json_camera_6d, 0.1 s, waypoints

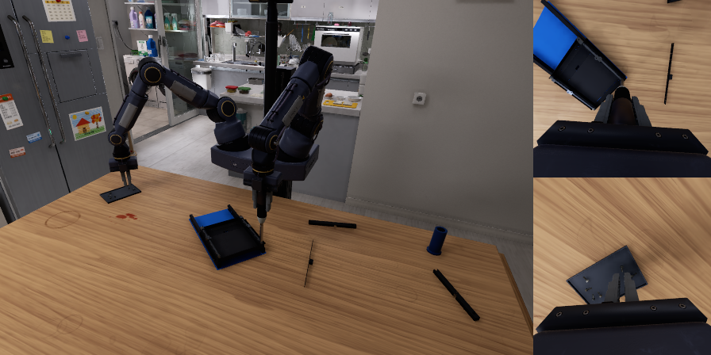R -631 25 1410, -2 89 45, 94 -14 32, 8. L -14 89 990, -3 89 46, 93 20 -32, 32. Base. Camera 723, 3 -89 -46
{"right": {"position": [-0.631, 0.025, 1.410], "rotation": [-0.343, -0.435, 0.833, 0.939, -0.135, 0.316], "gripper": 0.008}, "left": {"position": [-0.014, 0.089, 0.990], "rotation": [0.377, -0.415, 0.828, 0.926, 0.196, -0.323], "gripper": 0.032}, "base": [0.000, 0.000, 0.000]}

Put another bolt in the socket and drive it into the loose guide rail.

{"right": {"position": [-0.631, 0.025, 1.410], "rotation": [-0.343, -0.435, 0.833, 0.939, -0.136, 0.316], "gripper": 0.009}, "left": {"position": [-0.014, 0.091, 0.992], "rotation": [0.375, -0.419, 0.827, 0.926, 0.199, -0.320], "gripper": 0.000}, "base": [0.001, -0.001, 0.000]}
